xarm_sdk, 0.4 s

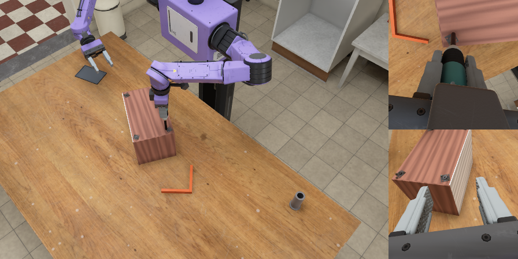R 460 -164 1040, 10 91 -40, 99 -11 0, 60. L 435 234 1065, 0 0 -100, -68 -73 0, 31. Base. Camera 919 951 2122, -39 -44 -81, -74 67 0
right.set_servo_cartesian([459.6, -163.7, 1039.6, 180.0, -66.5, 83.7])
right.set_gripper_position(543)
left.set_servo_cartesian([434.6, 233.9, 1065.1, -179.8, -0.2, -42.9])
left.set_gripper_position(279)
base.move(0.0, 0.0, 0.0)

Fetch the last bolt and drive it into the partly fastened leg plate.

right.set_servo_cartesian([460.6, -163.4, 1039.2, 180.2, -66.4, 83.5])
left.set_servo_cartesian([435.4, 234.5, 1061.0, -179.8, -0.2, -42.9])
left.set_gripper_position(0)
base.move(0.2, 0.0, 0.0)
